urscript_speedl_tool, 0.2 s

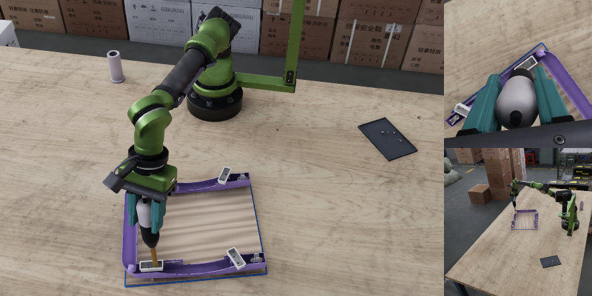R -142 746 544, -11 96 -27, -93 0 37, 36. Camera 961, 0 71 70, 100 0 0

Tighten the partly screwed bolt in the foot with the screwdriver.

speedl(in_tool([-0.004, 0.001, 0.007, 0.00, 0.00, 0.00]), a=5)
rq_move(255)
